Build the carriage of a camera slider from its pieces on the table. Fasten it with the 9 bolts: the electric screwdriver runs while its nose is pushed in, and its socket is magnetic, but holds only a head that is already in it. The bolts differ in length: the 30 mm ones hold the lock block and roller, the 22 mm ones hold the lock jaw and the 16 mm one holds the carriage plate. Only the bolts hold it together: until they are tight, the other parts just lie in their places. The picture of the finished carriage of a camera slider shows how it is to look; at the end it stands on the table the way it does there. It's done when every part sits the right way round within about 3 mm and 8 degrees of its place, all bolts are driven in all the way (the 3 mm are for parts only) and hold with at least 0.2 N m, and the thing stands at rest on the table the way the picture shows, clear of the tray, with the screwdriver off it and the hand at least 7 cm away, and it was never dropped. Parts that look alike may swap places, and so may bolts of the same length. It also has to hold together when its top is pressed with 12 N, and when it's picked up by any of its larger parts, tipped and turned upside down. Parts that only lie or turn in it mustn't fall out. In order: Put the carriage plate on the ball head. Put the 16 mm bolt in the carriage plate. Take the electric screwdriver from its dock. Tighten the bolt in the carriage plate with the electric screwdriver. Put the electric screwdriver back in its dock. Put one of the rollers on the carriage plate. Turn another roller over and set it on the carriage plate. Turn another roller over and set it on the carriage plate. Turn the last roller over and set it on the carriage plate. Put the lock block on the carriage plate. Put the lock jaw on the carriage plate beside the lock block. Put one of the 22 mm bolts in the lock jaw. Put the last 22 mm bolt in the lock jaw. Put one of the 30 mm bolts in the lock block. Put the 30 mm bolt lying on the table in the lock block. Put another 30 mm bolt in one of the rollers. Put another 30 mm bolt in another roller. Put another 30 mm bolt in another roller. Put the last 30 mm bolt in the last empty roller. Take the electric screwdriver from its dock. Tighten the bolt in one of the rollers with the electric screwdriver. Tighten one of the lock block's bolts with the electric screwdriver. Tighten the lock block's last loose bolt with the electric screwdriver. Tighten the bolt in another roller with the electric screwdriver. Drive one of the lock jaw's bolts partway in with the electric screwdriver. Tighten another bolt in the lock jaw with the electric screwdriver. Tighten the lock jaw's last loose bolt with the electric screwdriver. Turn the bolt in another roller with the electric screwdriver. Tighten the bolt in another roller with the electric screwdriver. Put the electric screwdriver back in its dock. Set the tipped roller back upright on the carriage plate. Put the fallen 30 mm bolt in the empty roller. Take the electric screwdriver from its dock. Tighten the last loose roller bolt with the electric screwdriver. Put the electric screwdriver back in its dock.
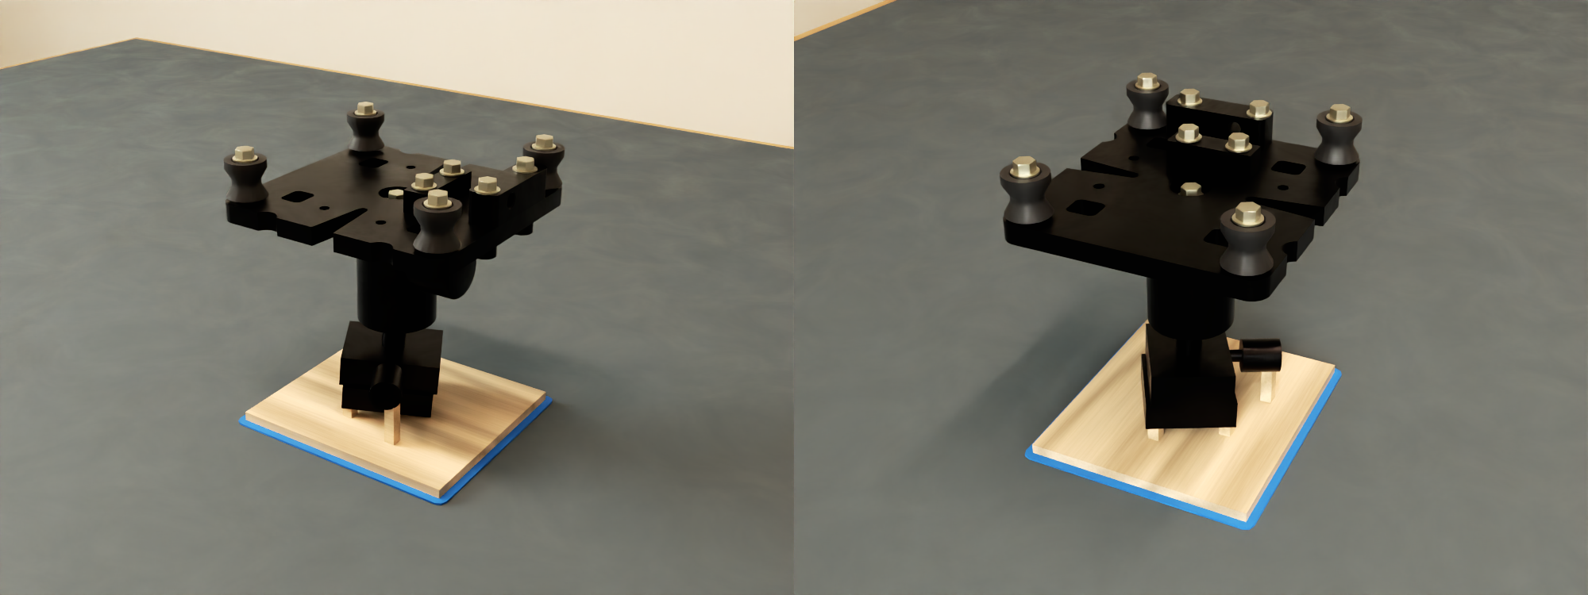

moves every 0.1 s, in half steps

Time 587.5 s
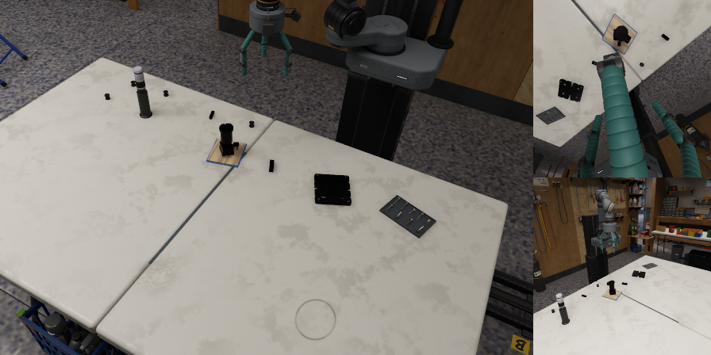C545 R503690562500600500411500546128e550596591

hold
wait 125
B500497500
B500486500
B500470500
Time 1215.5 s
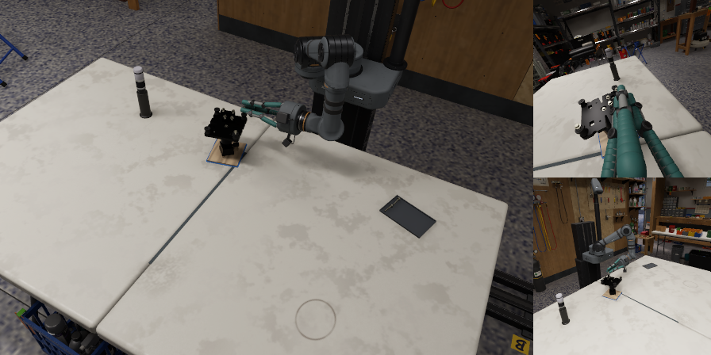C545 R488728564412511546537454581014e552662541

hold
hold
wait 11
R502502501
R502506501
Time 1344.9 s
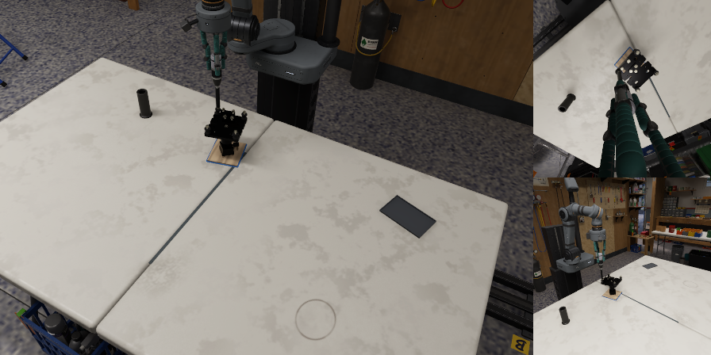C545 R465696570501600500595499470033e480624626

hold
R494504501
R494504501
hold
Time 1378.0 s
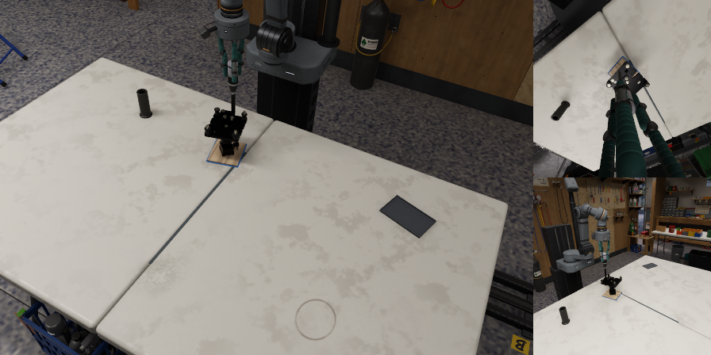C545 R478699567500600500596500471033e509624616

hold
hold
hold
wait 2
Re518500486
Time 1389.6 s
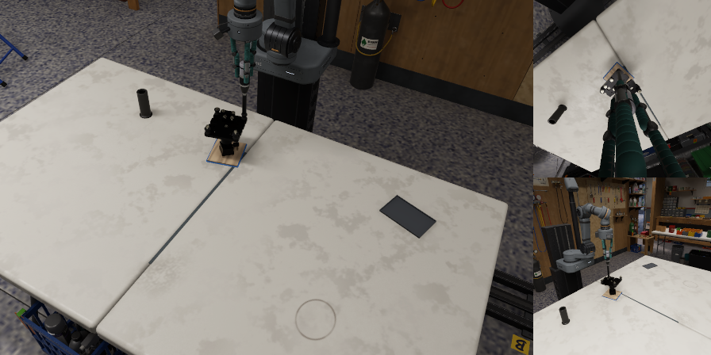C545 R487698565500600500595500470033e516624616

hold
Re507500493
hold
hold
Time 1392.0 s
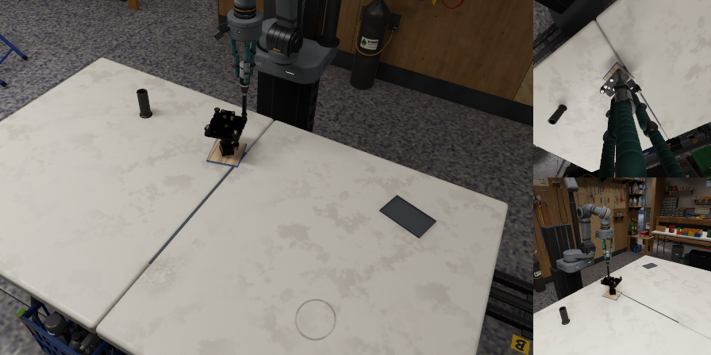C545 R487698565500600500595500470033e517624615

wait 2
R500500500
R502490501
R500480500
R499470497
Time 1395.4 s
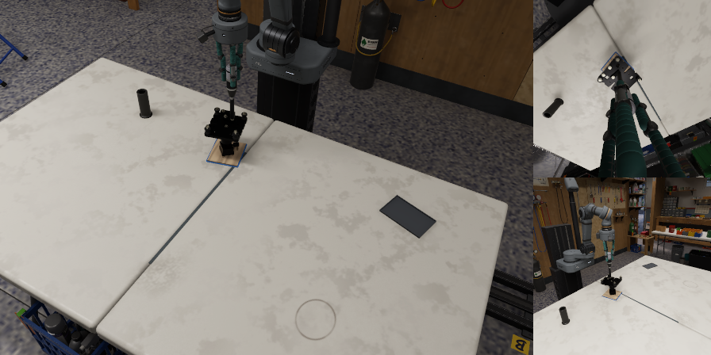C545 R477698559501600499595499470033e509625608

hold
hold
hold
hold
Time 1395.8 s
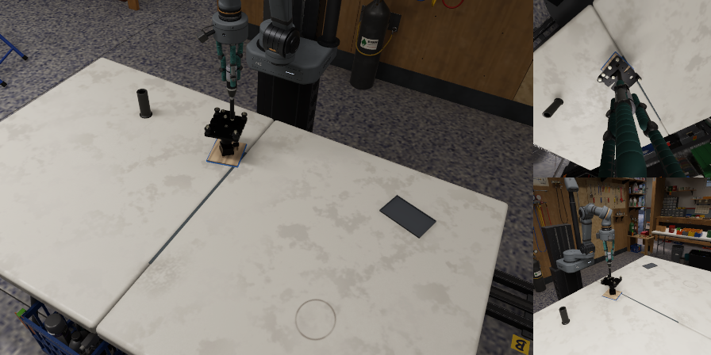C545 R477698559501600499595499470033e510625608

hold
R498504503
R498502506
R497504508
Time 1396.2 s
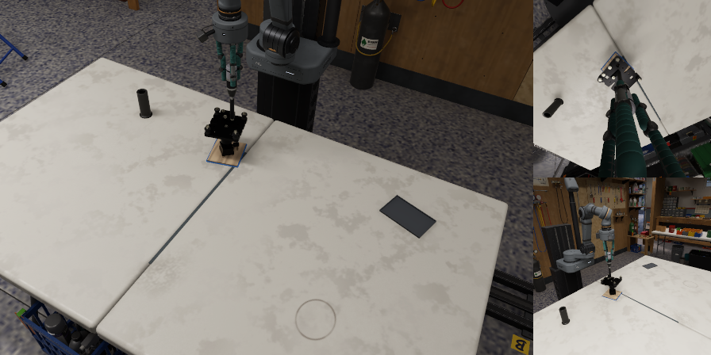C545 R477698559501600499595499470033e510625608

R496510507
R497514505
R498512503
hold
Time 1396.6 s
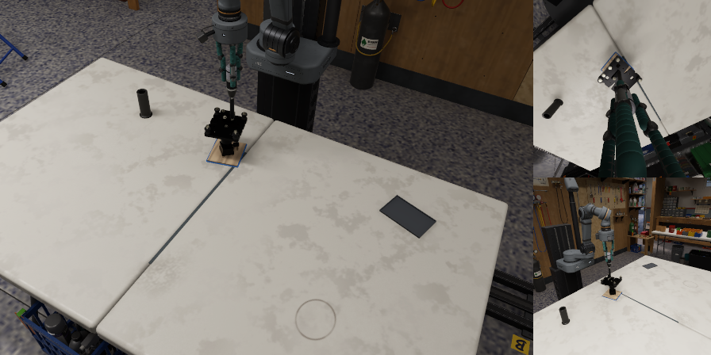C545 R477699559501600498595498470033e510624609

R496506502
hold
R497508501
R499508502
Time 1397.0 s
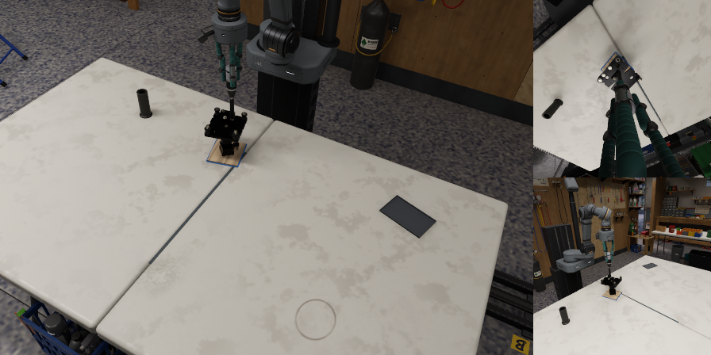C545 R477698559501600498595498470033e509625608

R500508504
R500508507
hold
hold
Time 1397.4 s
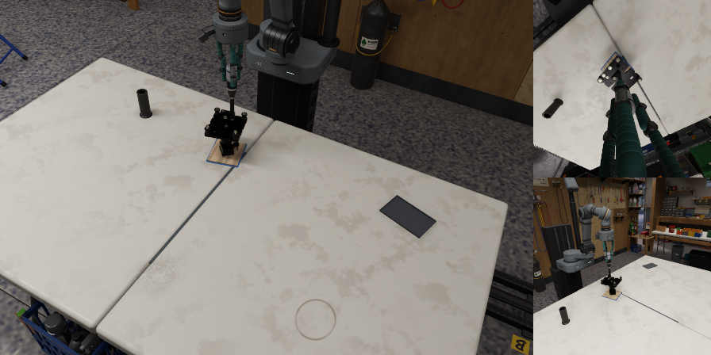C545 R477698559501600498595499470033e510624609

R498508503
hold
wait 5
R496504502
R496500502
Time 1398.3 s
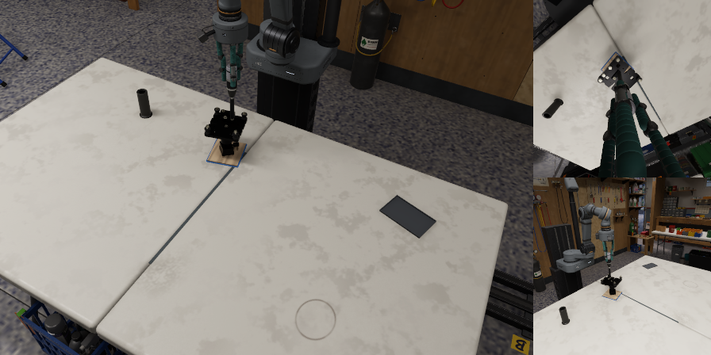C545 R477698559501600498595499470033e510625609

R496498502
R499496502
R499492502
R500490500
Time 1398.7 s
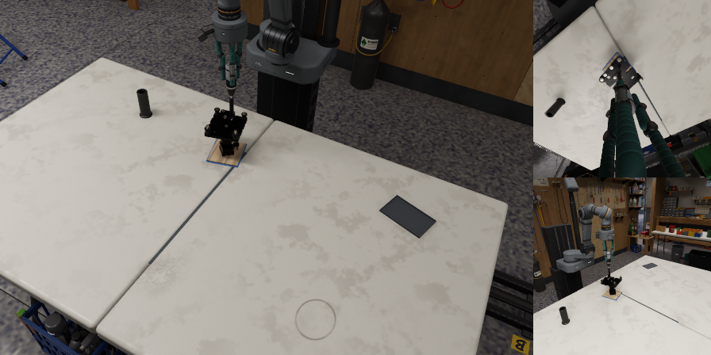C545 R477697560500600500595500470033e509625608

R503490502
R507492504
R513494506
R522496507
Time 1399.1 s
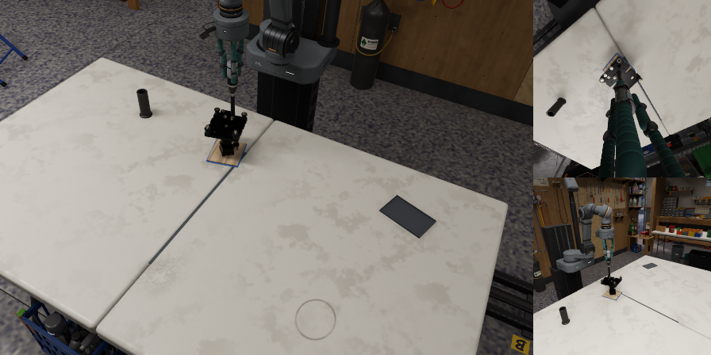C545 R478696560500600500595500470033e510624609

R517496506
hold
hold
hold
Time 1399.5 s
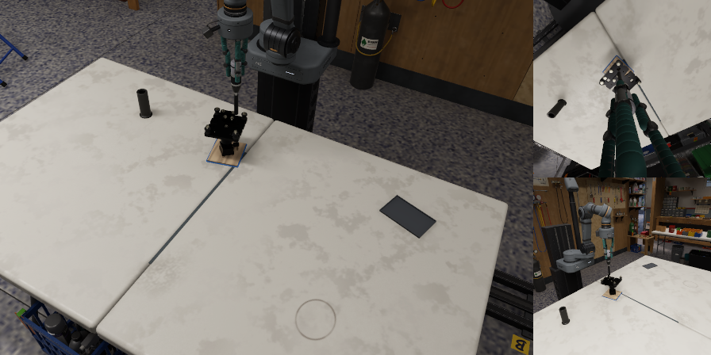C545 R481695561500600500595500470033e512624610

hold
hold
hold
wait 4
R497500498
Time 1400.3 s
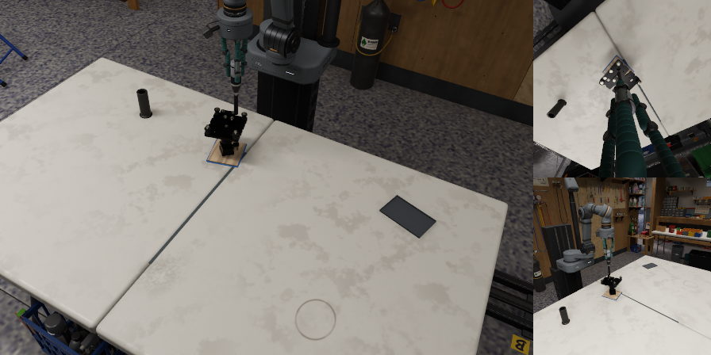C545 R480695561500600500595500470033e512624610

R490502496
R485502493
R485502493
R489502495
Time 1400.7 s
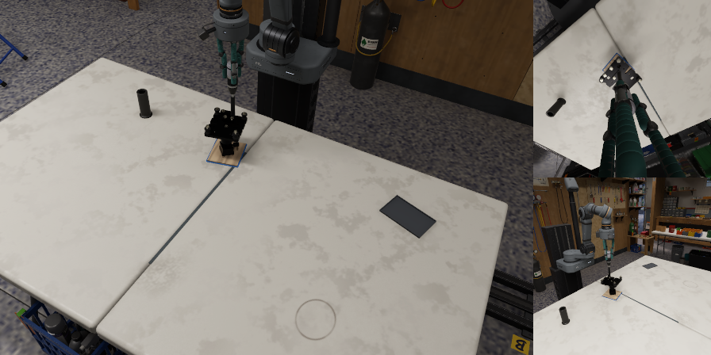C545 R478696559501600500595500470033e510625608

R496502500
R500504500
R502508501
R503508499
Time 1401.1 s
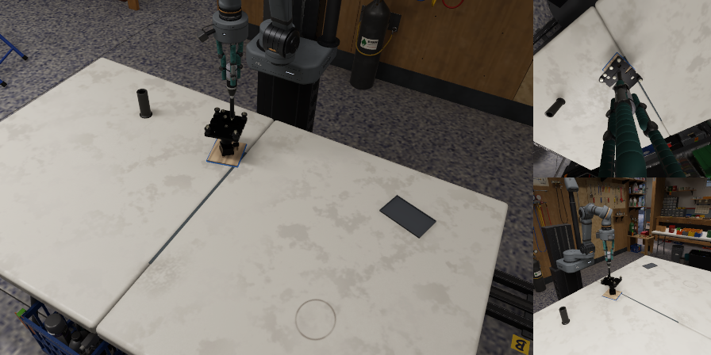C545 R477697559500600500595500470033e510625608

R501506498
R500506500
hold
hold
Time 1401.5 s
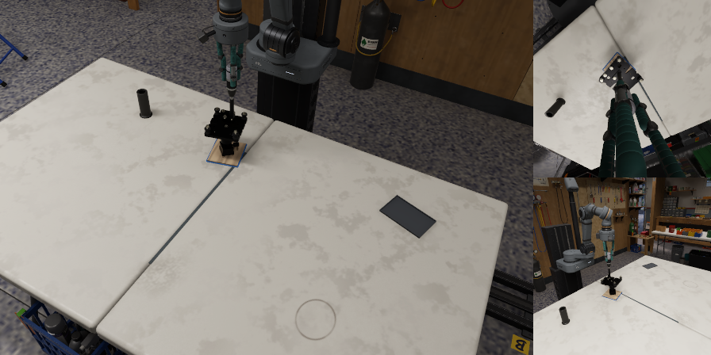C545 R477698559500600500595500470033e510625608

hold
hold
hold
hold
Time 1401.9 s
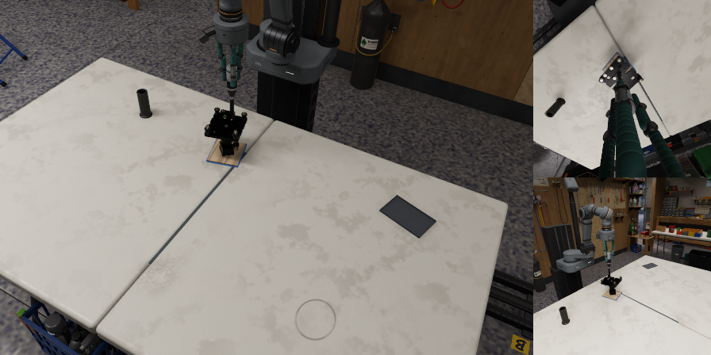C545 R477698559500600500595500470033e510625608

hold
hold
hold
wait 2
R500500500
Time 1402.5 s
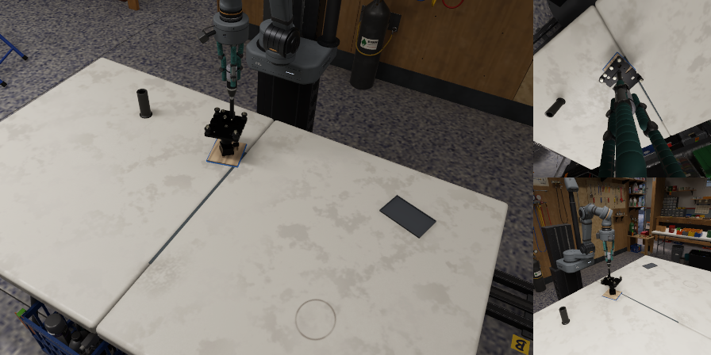C545 R477698559500600500595500470033e510625608

R497500501
R496504502
R497508501
R500512500
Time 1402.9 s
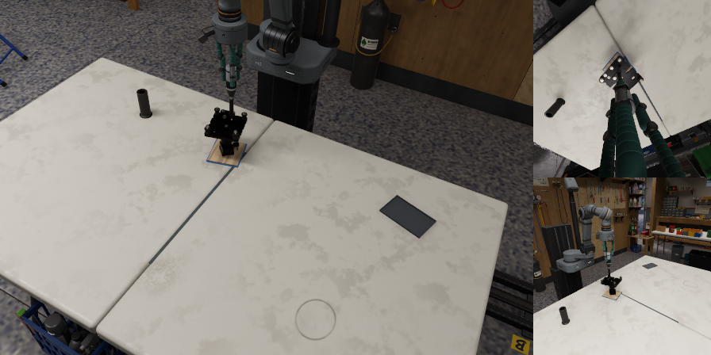C545 R477699560500600500595500470033e510625608

hold
hold
hold
R499506497
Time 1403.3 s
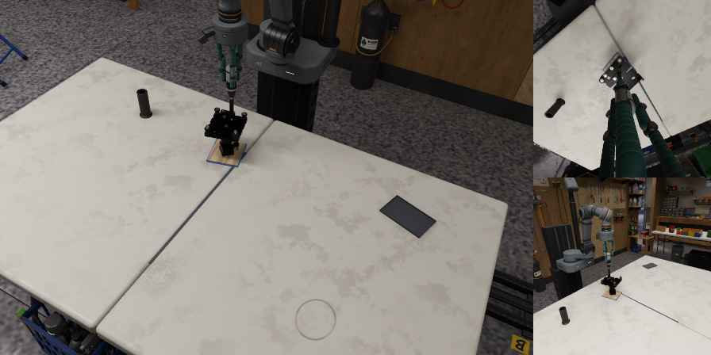C545 R477699560500600500595500470033e510625608

hold
R501506498
R502506501
R501504503
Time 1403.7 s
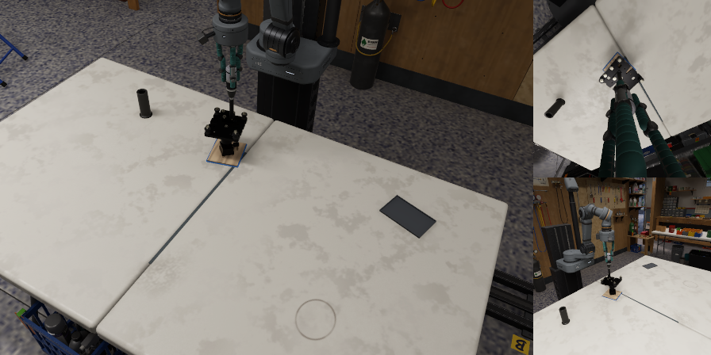C545 R477699560500600500595500470033e510625608

R497504501
hold
R495504497
R498504496
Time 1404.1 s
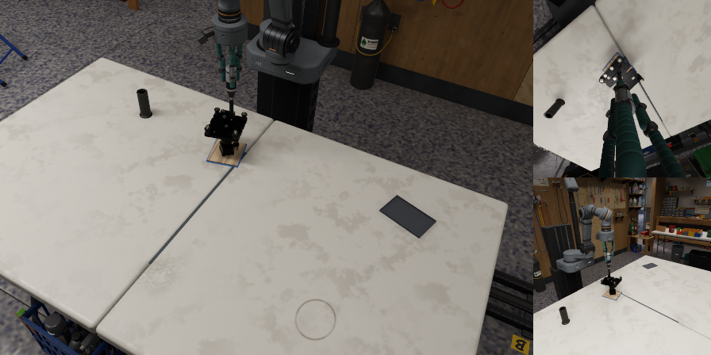C545 R477699560501600500595499470033e509625608

R500504496
hold
R500504500
R499504502
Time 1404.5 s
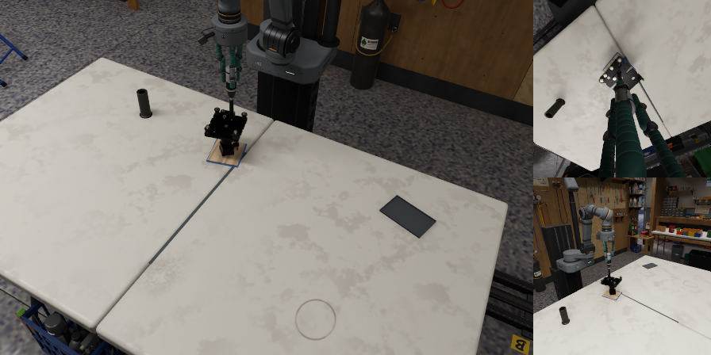C545 R477699559500600501595500470033e509625607

hold
hold
hold
hold
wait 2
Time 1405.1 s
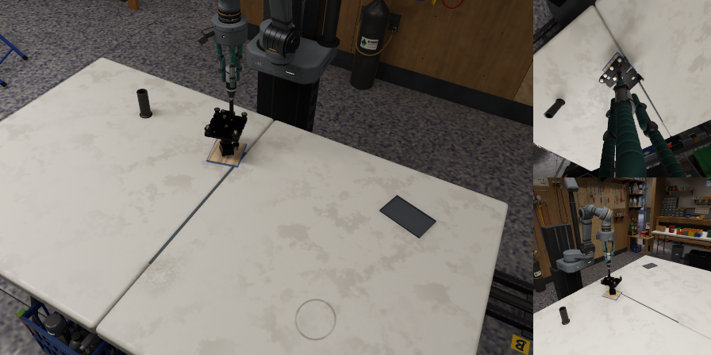C545 R477699560500600500595500470033e509625608

hold
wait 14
R500500500
R500490500
R499482502
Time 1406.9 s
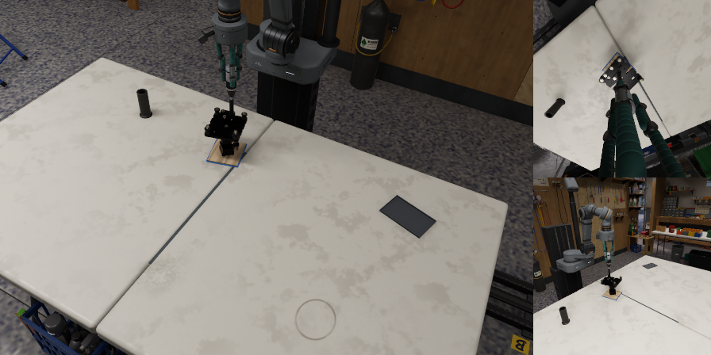C545 R477698560501600500595500470033e509625608

R501474503
R496472507
R488480516
R482492517
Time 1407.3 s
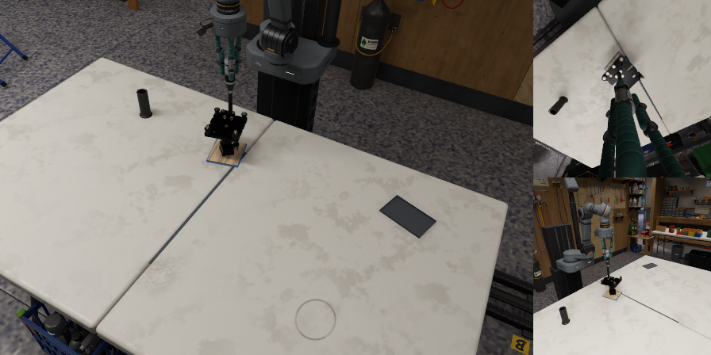C545 R475694562500600500595500470033e509624609

R487508513
R495514504
R502508501
hold
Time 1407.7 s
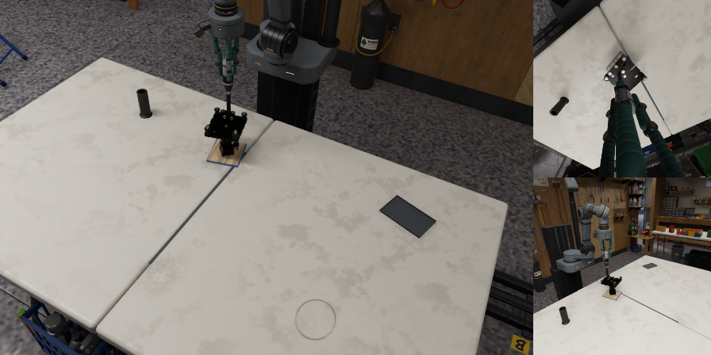C545 R474696563501600500595500470033e509624610

hold
hold
hold
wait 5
R497498498
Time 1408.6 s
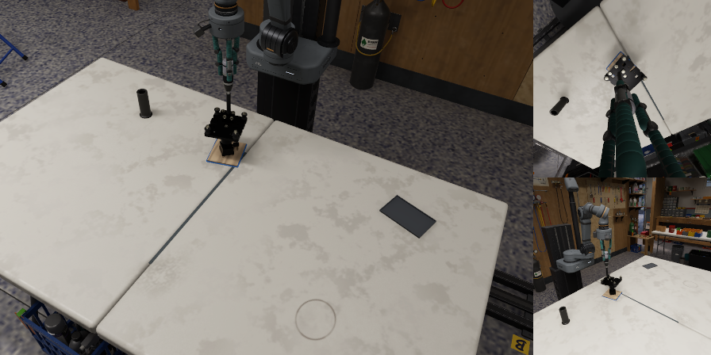C545 R474696563500600500595500470033e509624610

R490498494
R485500490
R485500490
R488502493
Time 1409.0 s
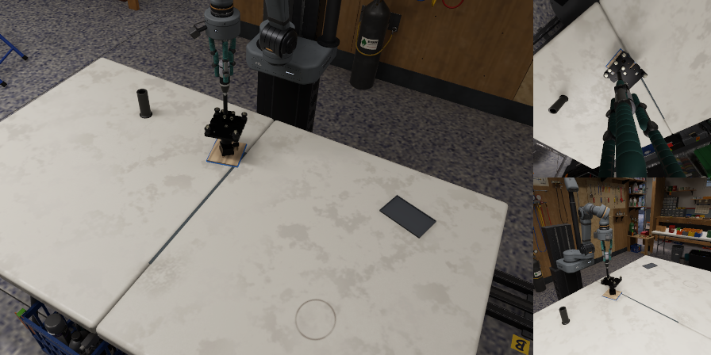C545 R471696561501600500595500470033e506625608

R495502497
R498504499
R500508500
R500508500
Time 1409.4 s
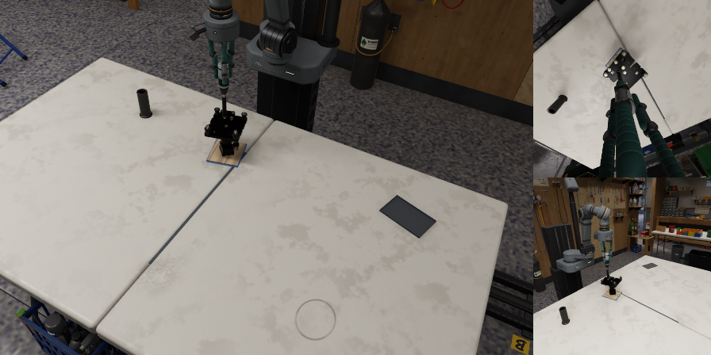C545 R471697561501600500595500470033e506625607

R500506500
R500508500
hold
hold
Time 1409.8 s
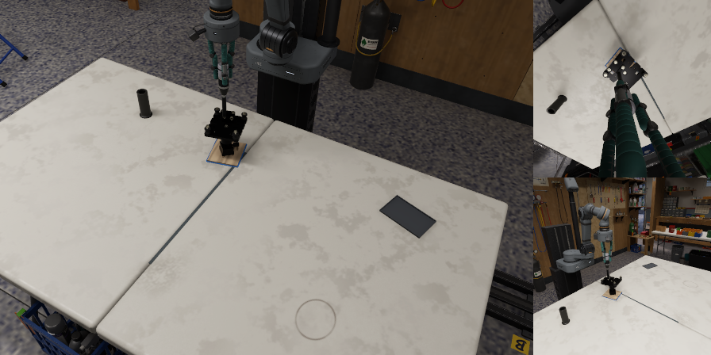C545 R471698560500600500595500470033e506625607

hold
hold
hold
hold
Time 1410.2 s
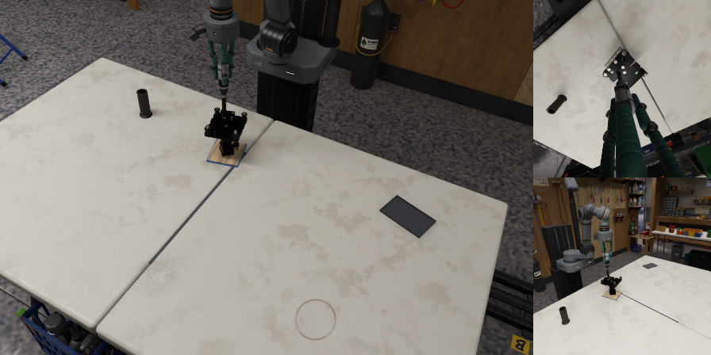C545 R471698560500600499595500470033e506625607

hold
R502506501
R502508501
R502510501
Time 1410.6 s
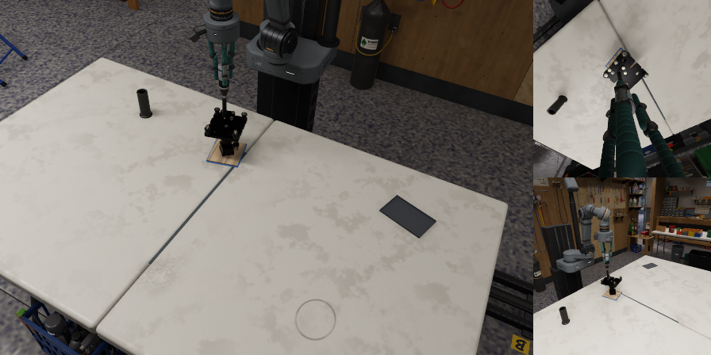C545 R471699561500600501595500470033e506625607

hold
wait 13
R500504500
R502506501
hold
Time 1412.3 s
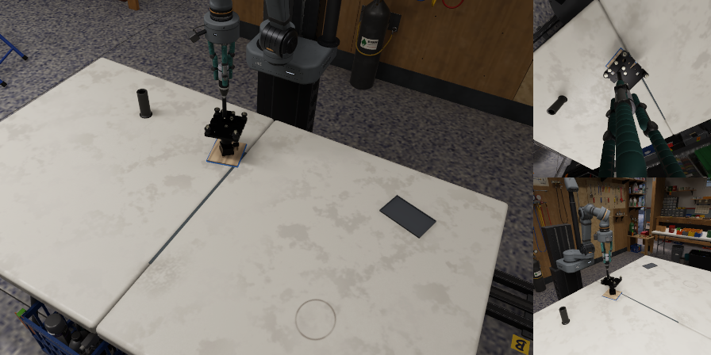C545 R471699561500600500595500470033e506625607

hold
hold
R500506500
R499506502
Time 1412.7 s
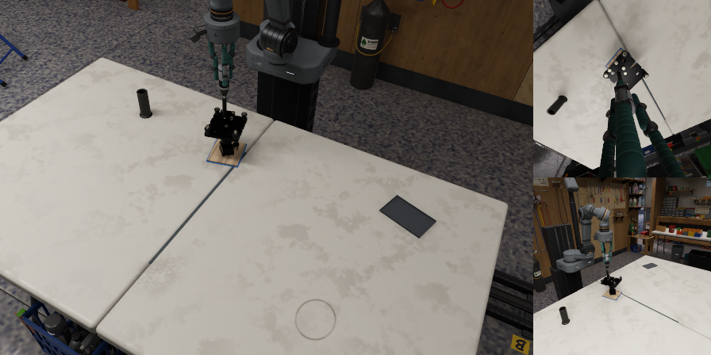C545 R471699561500600500595500470033e506625607

hold
R498506499
hold
R499506497
